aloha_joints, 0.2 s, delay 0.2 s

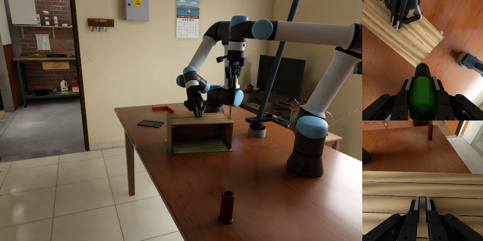R joints 21 7 134 172 49 133, 404 23 182, 13 76 -64, 98 -17 0, 10. L joints 36 -20 107 89 89 -23, 263 99 348, 2 -3 -100, -86 -50 0, 33. Camera 963 1176 561, -36 -88 -31, -93 37 2
[0.637, -0.348, 1.864, 1.550, 1.557, -0.405, 0.39, 0.360, 0.117, 2.339, 3.010, 0.847, 2.316, 0.12]

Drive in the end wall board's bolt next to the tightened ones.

[0.640, -0.347, 1.847, 1.535, 1.562, -0.402, 0.29, 0.362, 0.124, 2.339, 3.013, 0.854, 2.317, 0.12]
